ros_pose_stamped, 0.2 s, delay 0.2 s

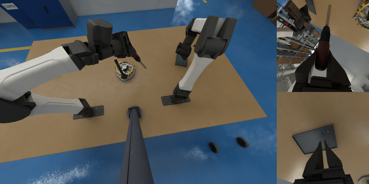R 367 -459 45, 0 0 -100, -87 49 0, 11. L 277 -33 256, 64 -66 -39, 50 75 -43, 34. Camera -103 -9 621, 38 -6 -92, -15 -99 0
right_pose: {position: {x: 0.3674, y: -0.4595, z: 0.0446}, orientation: {x: 0.506, y: -0.862, z: 0.002, w: 0.000}}
right_gripper: {position: 0.0106}
left_pose: {position: {x: 0.2771, y: -0.0330, z: 0.2565}, orientation: {x: 0.127, y: 0.825, z: -0.330, w: 0.441}}
left_gripper: {position: 0.0344}

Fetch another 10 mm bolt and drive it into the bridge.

right_pose: {position: {x: 0.3671, y: -0.4610, z: 0.0372}, orientation: {x: 0.503, y: -0.865, z: 0.001, w: 0.002}}
left_pose: {position: {x: 0.2771, y: -0.0330, z: 0.2564}, orientation: {x: 0.127, y: 0.825, z: -0.331, w: 0.441}}
left_gripper: {position: 0.0244}
